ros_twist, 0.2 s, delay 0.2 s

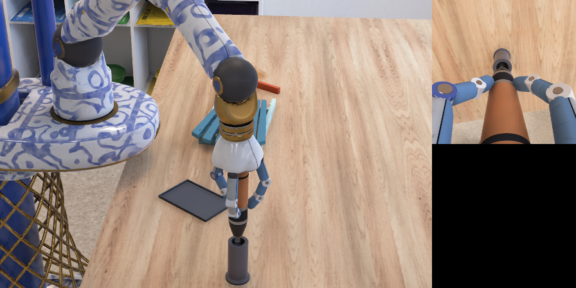R 445 -406 172, 4 4 -100, 77 -64 0, 29, tips 0 -23 145, 17 11 145, -21 11 145. Base. Camera 485 -1508 903, -6 87 -48, 100 7 0

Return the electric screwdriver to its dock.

twist: {linear: {x: 0.000, y: 0.000, z: 0.000}, angular: {x: 0.00, y: 0.00, z: 0.00}}
gripper: {position: 0.014}
thumb: {thumb_x: 0.000, thumb_y: 0.000, thumb_z: 0.000}
index: {index_x: 0.000, index_y: 0.000, index_z: 0.000}
middle: {middle_x: 0.000, middle_y: 0.000, middle_z: 0.000}
cmd_vel: {linear: {x: 0.000, y: 0.000}, angular: {z: 0.00}}
